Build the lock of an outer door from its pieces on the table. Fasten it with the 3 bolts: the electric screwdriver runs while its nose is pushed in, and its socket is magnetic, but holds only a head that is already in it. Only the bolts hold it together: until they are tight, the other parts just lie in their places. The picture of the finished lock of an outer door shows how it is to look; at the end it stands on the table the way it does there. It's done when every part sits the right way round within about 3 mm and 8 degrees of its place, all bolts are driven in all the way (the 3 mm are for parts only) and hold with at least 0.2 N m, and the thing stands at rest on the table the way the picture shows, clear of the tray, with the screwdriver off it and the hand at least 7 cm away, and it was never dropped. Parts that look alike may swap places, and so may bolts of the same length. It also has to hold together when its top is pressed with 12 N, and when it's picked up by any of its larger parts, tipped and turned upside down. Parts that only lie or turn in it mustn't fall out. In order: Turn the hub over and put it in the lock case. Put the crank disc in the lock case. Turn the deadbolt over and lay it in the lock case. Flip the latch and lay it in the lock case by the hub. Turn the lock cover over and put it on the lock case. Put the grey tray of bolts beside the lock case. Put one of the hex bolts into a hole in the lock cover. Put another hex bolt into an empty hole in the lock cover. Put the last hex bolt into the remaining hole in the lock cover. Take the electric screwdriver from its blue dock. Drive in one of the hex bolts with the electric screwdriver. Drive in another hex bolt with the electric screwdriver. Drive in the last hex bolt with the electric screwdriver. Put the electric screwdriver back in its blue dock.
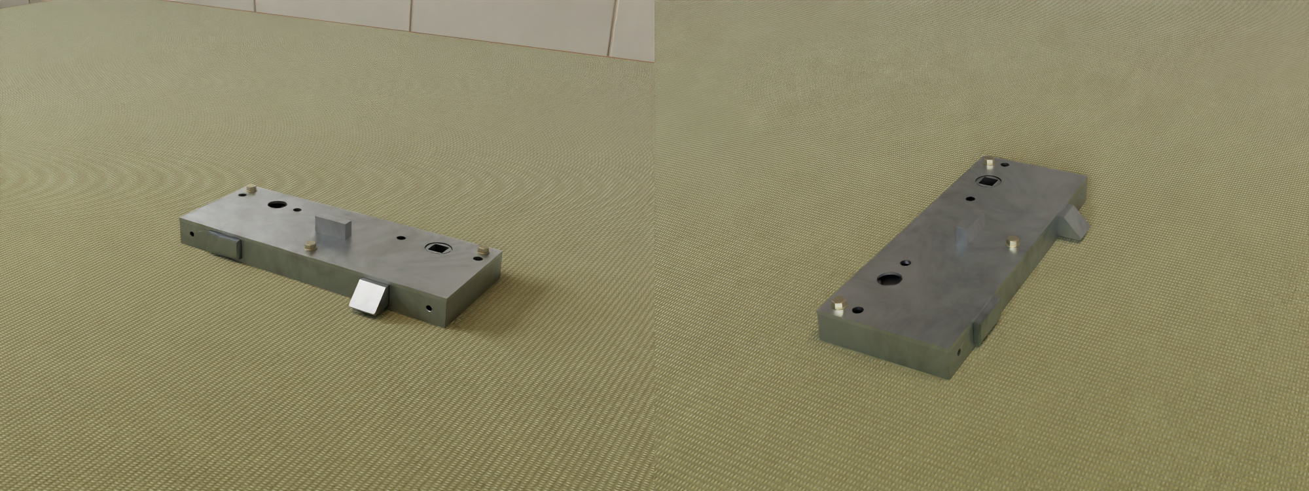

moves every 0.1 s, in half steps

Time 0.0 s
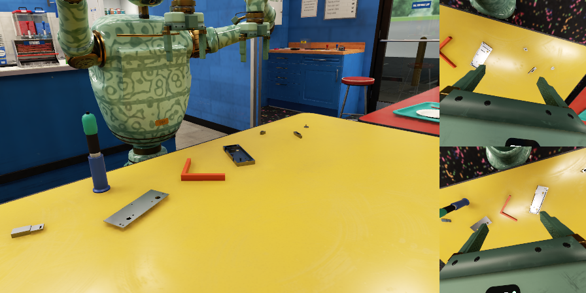C519 R475515492500600501575500566110e412464458 L533521547500600500576500565110e551489614

hold
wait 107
B500502500
B500511500
R500498502 L500500502 B500523500
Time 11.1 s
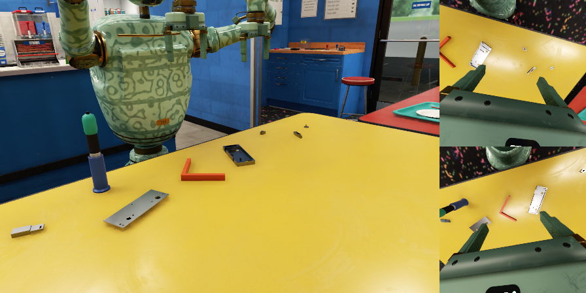C519 R477515494500600501575499566110e414464460 L535521549501600500576499565110e552489616

B500534500
B500541500
B500541500
B500535500
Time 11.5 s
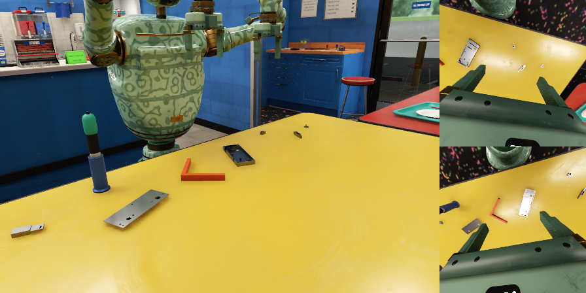C519 R490514506500600501575500566110e426464470 L548522561500600500576500565110e564489626

R496500498 B500525500
hold
hold
hold
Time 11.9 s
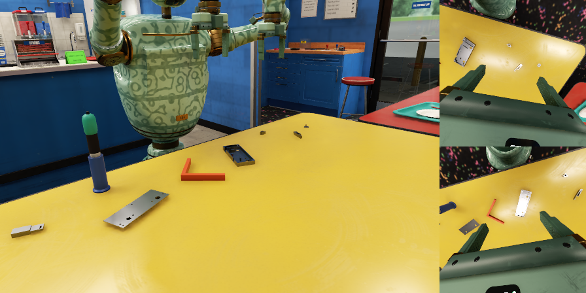C519 R493515508500600501575500566110e430464474 L551521563500600500576500565110e569489630

hold
hold
hold
hold
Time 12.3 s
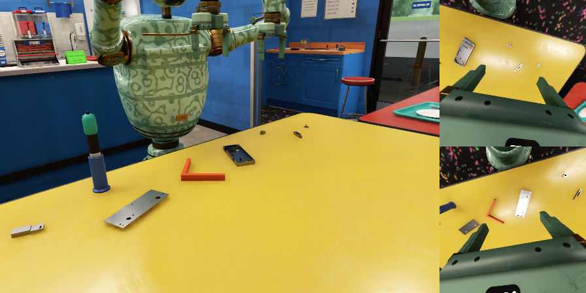C519 R493515508500600501575500566110e431464474 L551521563500600500576500565110e569489630

hold
hold
hold
hold
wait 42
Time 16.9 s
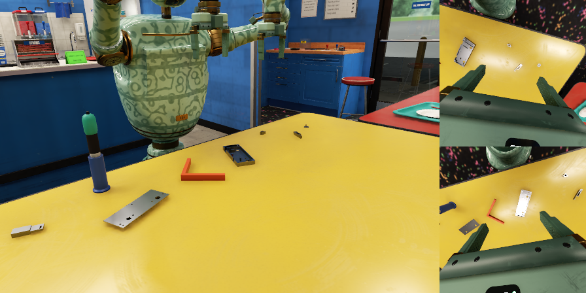C519 R493515508500600501575500566110e430464474 L551521563500600500576500565110e569489630

L498508500500508500500
L496518500500518500460
L494538502500534500460
L492558502500552500460
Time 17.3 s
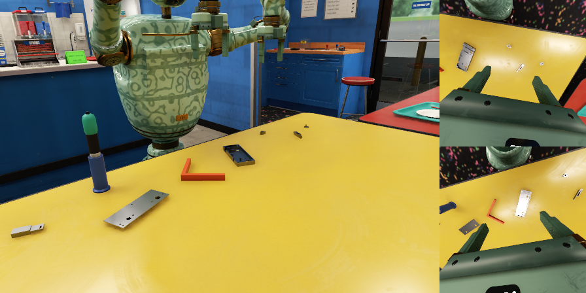C519 R493515508500600501575500566110e430464474 L550526563500600500584499554074e570492630

L492574500500564500460
L492582500500570500465
L490586500500572500500
L488588502498572500500
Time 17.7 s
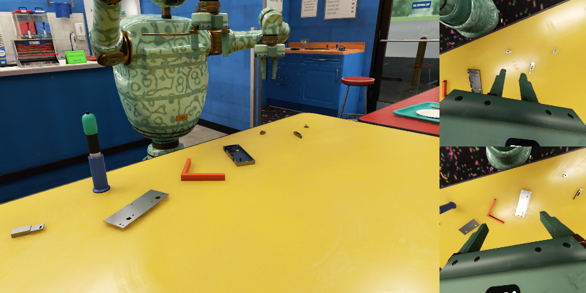C519 R493515508500600501575500566110e430464474 L549543563500600501600500507029e571503630

L488588502498570500500
L488588502500570500500
L488588500500570500500
L490588500498568500500
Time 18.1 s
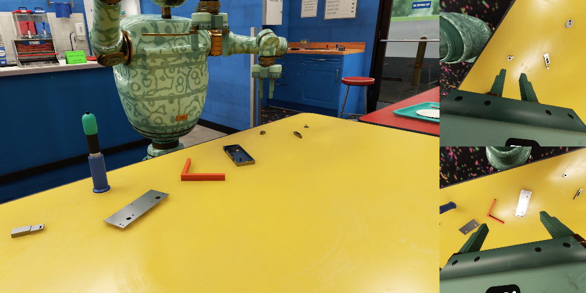C519 R493515508500600501575500566110e430464474 L546563564500600501590500456029e570515631

L490588500498564500500
L490586498498562498500
L490580498498558498500
L494574500500552500500
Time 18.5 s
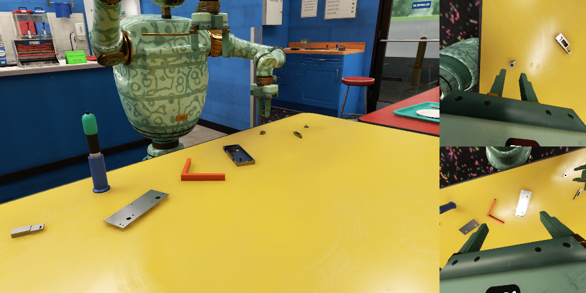C519 R493515508500600501575500566110e430464474 L545581564500600500561500421029e568525632

L494556500500538500500
L494536500498524500500
L496516500498512500500
L498504500
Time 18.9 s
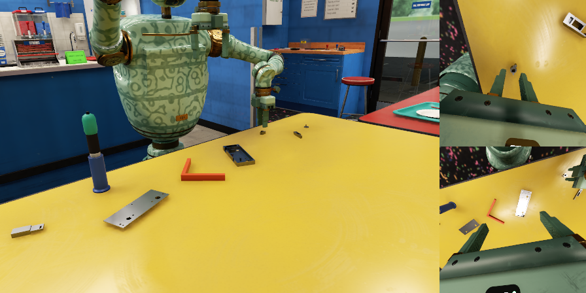C519 R493515508500600501575500566110e430464474 L544590564500600499543500410029e567530632

hold
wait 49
L500502500
L502504500
L500508500
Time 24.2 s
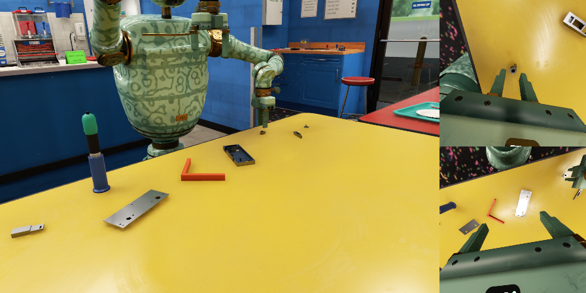C519 R493515508500600501575500566110e430464474 L544591564500600499544500410029e566530632

L500508500500498498500
L500510502
L498510502
L498512500
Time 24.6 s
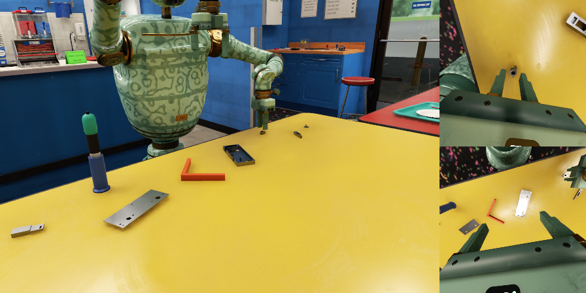C519 R493515508500600501575500566110e430464474 L544593564501600499544499410029e566531632

L498512500
L500510502
L500508500
L500508500500498500500
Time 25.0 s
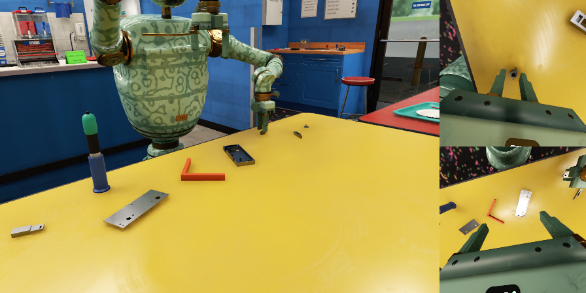C519 R493515508500600501575500566110e430464474 L544595564501600500544499410029e566532632

L500510498
L500510500
L500506500
L500502500
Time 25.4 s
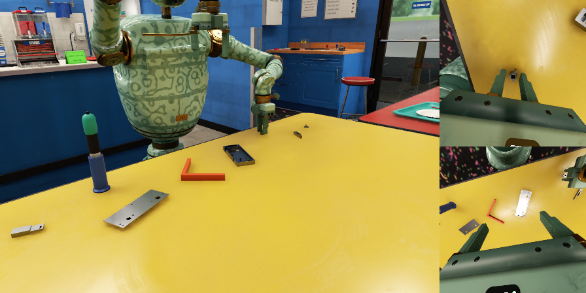C519 R493515508500600501575500566110e430464474 L544597564500600500545500411029e565533632

hold
L500500502500500500497
hold
hold
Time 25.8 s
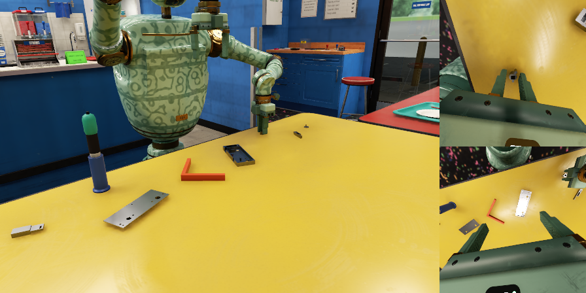C519 R493515508500600501575500566110e430464474 L544597564500600500545499411026e565533632

L498498500500500500497
hold
L500500500500500500497
L500500500
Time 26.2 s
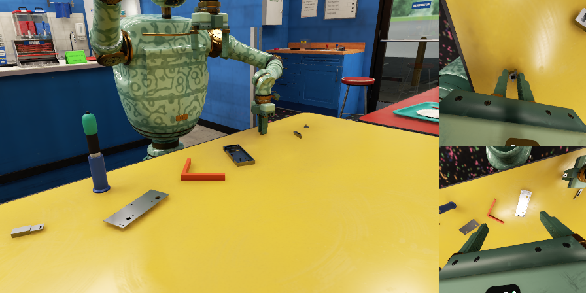C519 R493515508500600501575500566110e430464474 L544598564500600500545500411020e565533632

L500498500500500500497
hold
L500500500500500500497
hold
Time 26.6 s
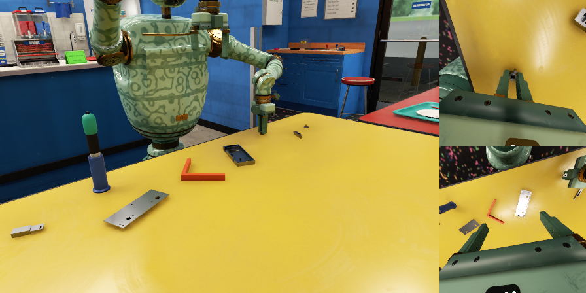C519 R493515508500600501575500566110e430464474 L544597564500600500545500411015e565533632

L500498500500500500497
hold
hold
L498500502500500500497
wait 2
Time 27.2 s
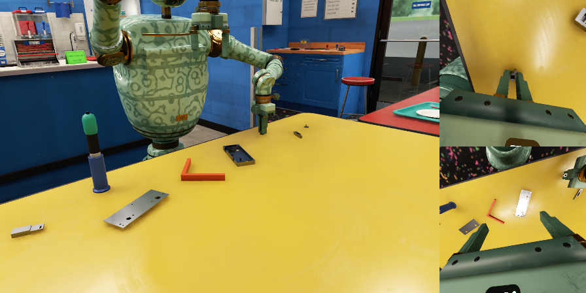C519 R493515508500600501575500566110e430464474 L544597564500600500545500411015e565533632

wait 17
L500498500500500500492
L500494500500500500492
L500488500500500500492
L498476498498498502500
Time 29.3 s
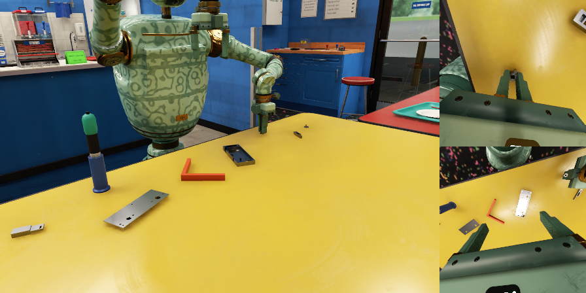C519 R493515508500600501575500566110e430464474 L544596564500600500545500411014e566533632

L494462492496496504500
L486448480488488512500
L478436468480480520500
R500498500504504496500 L472428458476474530500
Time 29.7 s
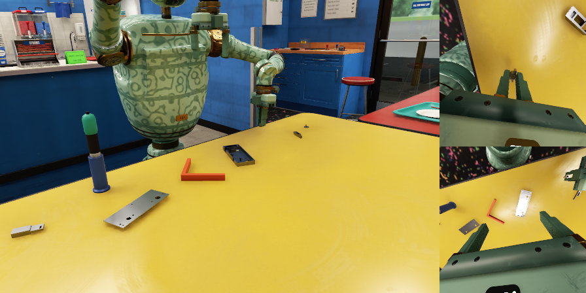C519 R493515508500600501575500566110e430464474 L542586559493599491553496415014e567529633

R502496498508508492460 L466426450472470536500
R504496494518516486460 L462424444470468542500
R506496492530524478460 L462424442470468544500
R508498492538530474460 L462424440472470548500
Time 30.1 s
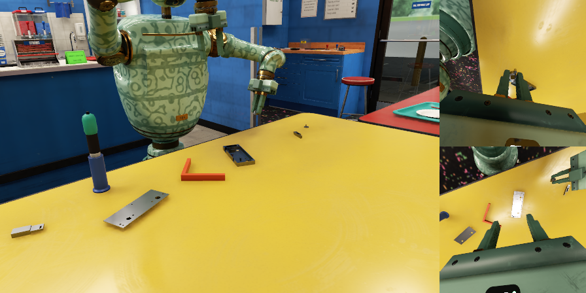C519 R495514507511599513581484556055e425470468 L534570548470590467571498430014e567525636

R508498490544532472464 L462426440474470550500
R510500490548532474500 L464428442476472552500
R510500488550532476500 L464428444478474554500
R510502488552530478500 L464430444480476556500
